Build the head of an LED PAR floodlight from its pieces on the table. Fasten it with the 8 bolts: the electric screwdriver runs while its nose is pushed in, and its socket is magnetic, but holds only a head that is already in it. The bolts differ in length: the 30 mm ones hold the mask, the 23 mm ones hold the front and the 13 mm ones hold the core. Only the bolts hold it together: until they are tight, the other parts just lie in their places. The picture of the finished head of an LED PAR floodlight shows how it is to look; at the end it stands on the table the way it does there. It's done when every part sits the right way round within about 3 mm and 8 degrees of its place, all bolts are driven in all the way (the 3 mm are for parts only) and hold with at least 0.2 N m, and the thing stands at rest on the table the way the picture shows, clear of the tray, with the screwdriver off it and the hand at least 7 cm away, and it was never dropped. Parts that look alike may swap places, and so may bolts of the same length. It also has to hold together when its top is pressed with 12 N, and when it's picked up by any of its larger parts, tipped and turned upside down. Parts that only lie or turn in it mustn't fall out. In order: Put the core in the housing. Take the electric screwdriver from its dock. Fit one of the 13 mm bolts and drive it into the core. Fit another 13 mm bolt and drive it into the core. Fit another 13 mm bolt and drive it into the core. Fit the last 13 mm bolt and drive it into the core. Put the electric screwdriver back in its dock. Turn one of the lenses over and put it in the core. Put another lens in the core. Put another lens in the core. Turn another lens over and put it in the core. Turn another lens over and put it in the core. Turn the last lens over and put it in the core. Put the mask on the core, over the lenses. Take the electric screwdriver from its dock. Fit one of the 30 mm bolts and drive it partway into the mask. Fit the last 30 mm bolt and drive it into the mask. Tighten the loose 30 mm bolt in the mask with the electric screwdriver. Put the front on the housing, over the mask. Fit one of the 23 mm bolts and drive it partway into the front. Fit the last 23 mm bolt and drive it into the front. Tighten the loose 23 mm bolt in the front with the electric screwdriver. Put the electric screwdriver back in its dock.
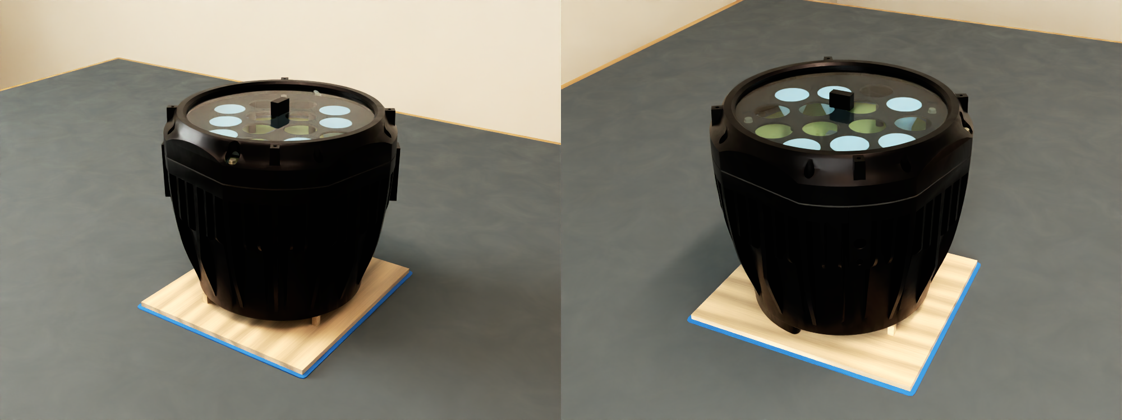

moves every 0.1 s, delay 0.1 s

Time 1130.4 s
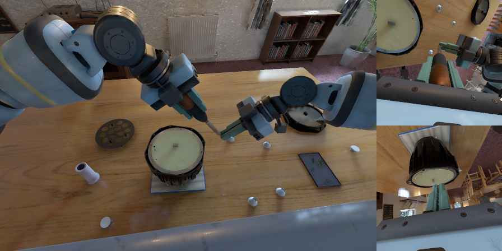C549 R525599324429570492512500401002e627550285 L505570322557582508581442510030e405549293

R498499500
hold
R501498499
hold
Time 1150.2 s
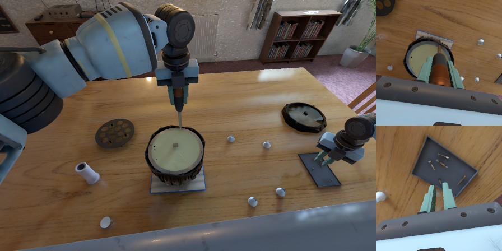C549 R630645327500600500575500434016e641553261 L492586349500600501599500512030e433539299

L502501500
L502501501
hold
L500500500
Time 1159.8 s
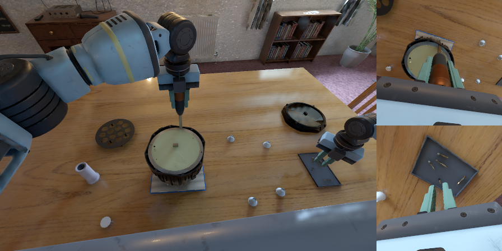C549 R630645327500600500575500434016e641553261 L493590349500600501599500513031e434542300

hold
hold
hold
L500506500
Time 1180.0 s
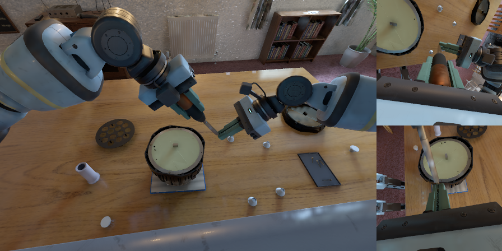C549 R523599325429570491487500599002e626554286 L504571322557582508581442510031e405552292

R499499499
R500498499500500500500
R500498500 L500500500500500500500
R500499501
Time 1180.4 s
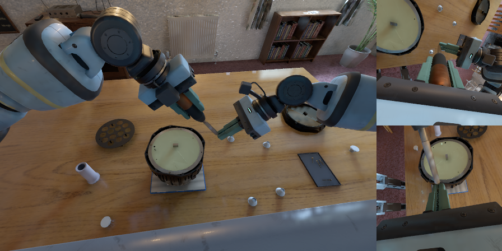C549 R523598325429570491487500599002e626553287 L504571322557582507581442510031e405552292

hold
R499500501
R499500500
R499500499
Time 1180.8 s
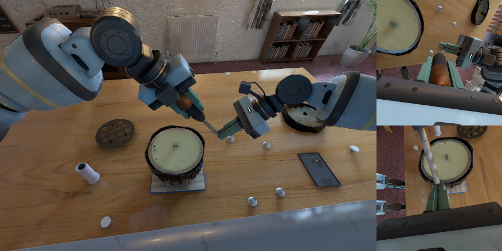C549 R523598325429570490487500599002e625553287 L504571322557582508581442510031e404552292

hold
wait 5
R499499500
R498497500
R496495500
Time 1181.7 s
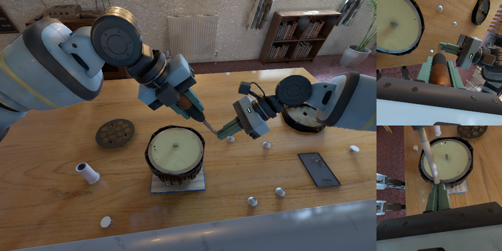C549 R522599325429570491487500599002e625553287 L504571322557582508581443510031e405551292

R495493500
R495493499
R494494499
R495495499
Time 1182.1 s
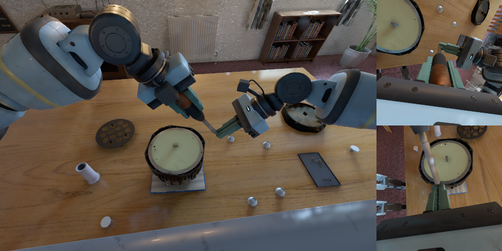C549 R521597325430571491488501599002e625553288 L503570322557582508581443510031e404551292

hold
hold
hold
R499499499
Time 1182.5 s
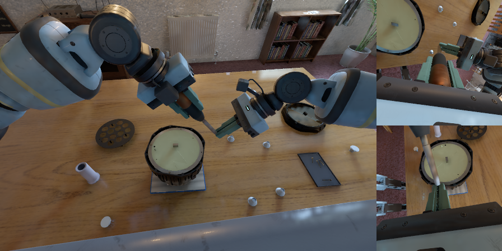C549 R521597325430571491488500599002e624553288 L503570322557582508581443511031e404551292

R500501500
R501502500
R501502500
hold
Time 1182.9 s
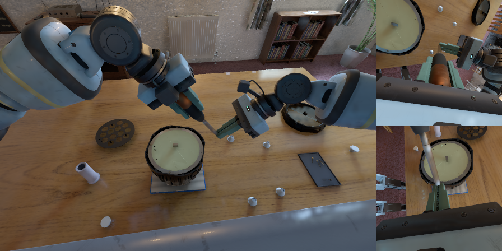C549 R522597325429570491487500599001e625553287 L504571322557582508581443510031e405551292

hold
hold
hold
hold
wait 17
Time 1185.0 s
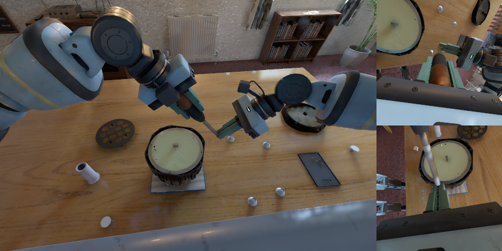C549 R522598325429570491487500599001e625553287 L504571322557582508581443510031e405551292

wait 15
R499500500500500500515
hold
hold
hold
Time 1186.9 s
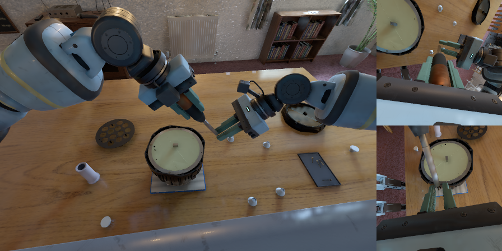C549 R521598325429570491487500599016e625553287 L504571322557582507581443510031e405551292

hold
R503499500
R505497500
R509494500 L501501500500500503500
R513492501 L503504500499500507500
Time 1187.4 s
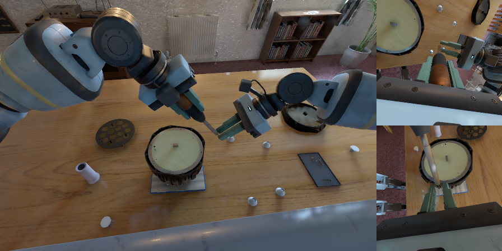C549 R523597325429570491487500599016e625553287 L504571322557582507581443510031e405552292

R519491503 L506508501498500513500
R524491503 L508511502498500518500
R529494503 L509513501498500522500
R532497503e513495482 L509515501497500525500
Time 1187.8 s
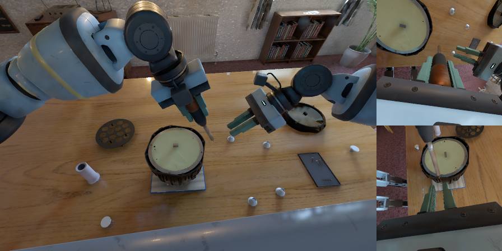C549 R532593326429570491487500599016e629552282 L507575323537593505592463512031e414546296

R532499503 L509515501498500523500
R529498503 L508514502498500519500
R522499502 L505512501499500513500
R515498502 L502508500500500508500
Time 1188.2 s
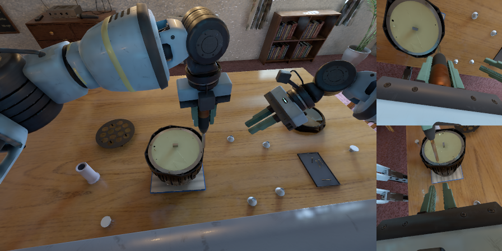C549 R545592328429570491487500599016e634551275 L510583323505600501599495512031e433539299

R507499502 L500506500500500504500
R502500500 L500505500
hold
hold
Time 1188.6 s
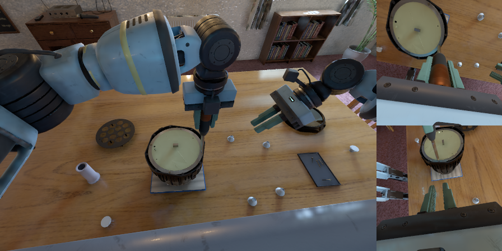C549 R548592328429570491487500599016e636550273 L511585323500600501599500512031e438539299

hold
hold
hold
hold
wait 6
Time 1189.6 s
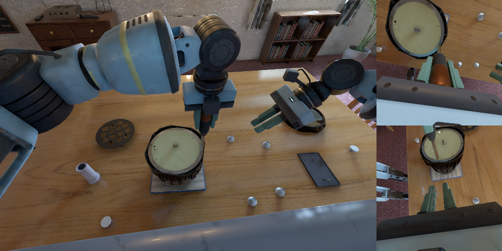C549 R548592328429570490487500599016e636550273 L511585323500600501599500512031e438539299

hold
hold
hold
hold
hold
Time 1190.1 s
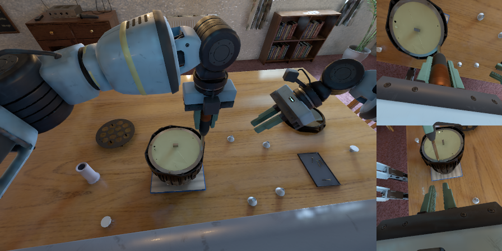C549 R548592328429570490487500599016e636550273 L511585323500600501599500512031e438539299

hold
hold
hold
hold
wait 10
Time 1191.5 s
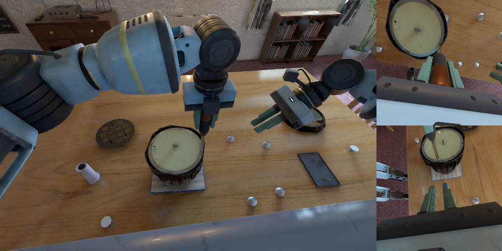C549 R548592328429570490487500599016e636550273 L511585323500600501599500512031e438539299

hold
hold
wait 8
L500500500
L500502500
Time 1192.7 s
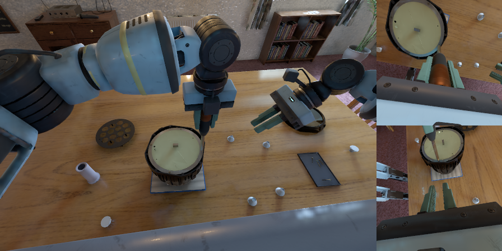C549 R548592328429570490487500599016e636550273 L511585323500600501599500512031e438539299

L500503500
L499503500
L499502500
L500502500
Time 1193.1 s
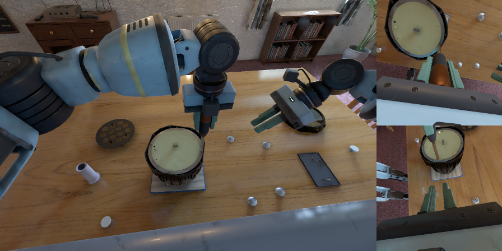C549 R548592328429570490487500599016e636550273 L510587324500600501599500512031e438540300

L500503500
L500503500
L500499500
hold
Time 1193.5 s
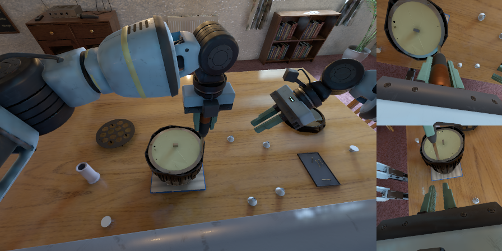C549 R548592328429570491487500599016e636550273 L511587324500600501599500512031e438541300

hold
hold
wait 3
L500500501
L501500501
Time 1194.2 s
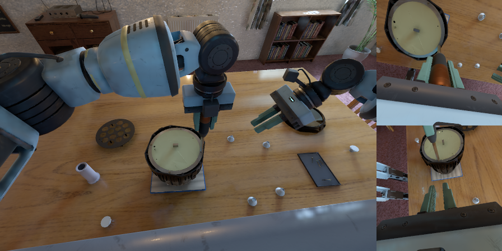C549 R548592328429570490487500599016e636550273 L511587324500600501599500512031e438540300

L501500500
hold
L501500500
hold
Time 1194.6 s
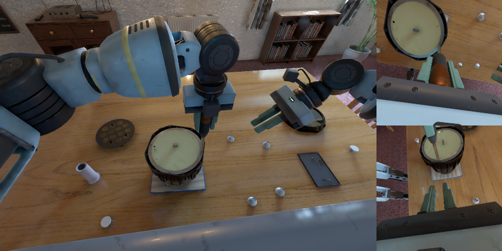C549 R548592328429570490487500599016e636550273 L511587324500600501599500512031e438541300

L500499501
L499499502
L499499501
L499500500
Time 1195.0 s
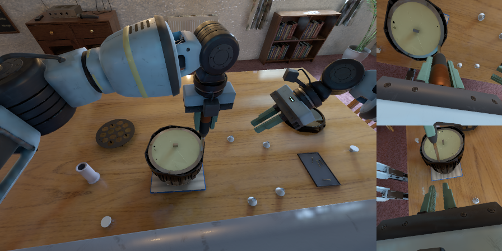C549 R548592328429570491487500599016e636550273 L511587324500600500599500512031e438541300

hold
L500500500
hold
L500501500
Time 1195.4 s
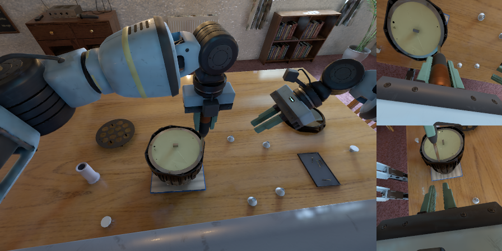C549 R548592328429570491487500599016e636550273 L511588324500600500599500512031e438541300

hold
L500502500
L500503500
L500504500
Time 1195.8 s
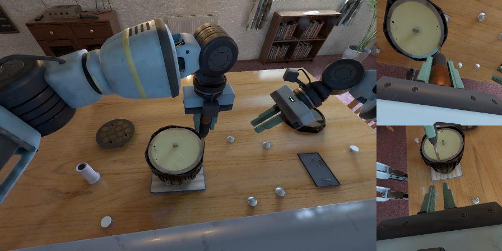C549 R548592328429570491487500599016e636550273 L511589324500600500599500512031e438541300

hold
L500499500
hold
hold
hold
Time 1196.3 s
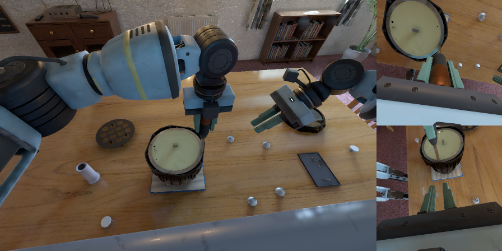C549 R548592328429570490487500599016e636550273 L511589324500600500599500512031e438542300

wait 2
L500500501
L499502501
L499504501
L499506501
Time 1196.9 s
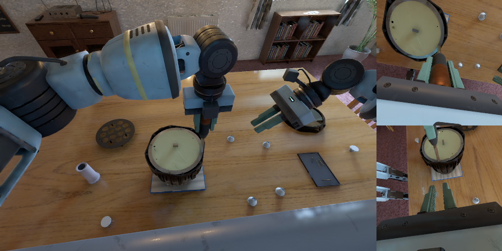C549 R548592328429570491487500599016e636550273 L511589324500600500599500512031e438542300

L500506501
hold
L500505501
hold
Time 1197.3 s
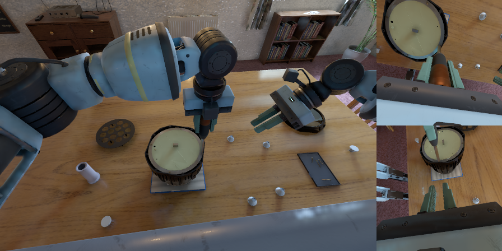C549 R548592328429570491487500599016e636550273 L511590324500600500599500512031e438542300

L499505501
L499506501
hold
hold
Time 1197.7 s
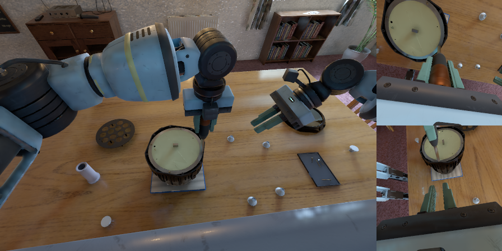C549 R548592328429570491487500599016e636551273 L511590324500600500599500512031e438543300

hold
hold
hold
Le503528500
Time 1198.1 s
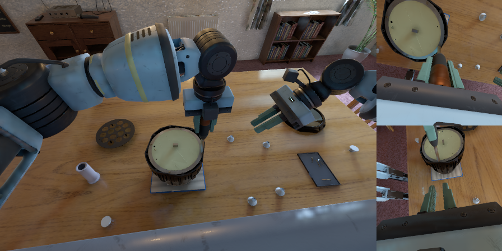C549 R548592328429570490487500599016e636550273 L511590324500600500599500513031e438543300

hold
L499506500
L499506500
hold
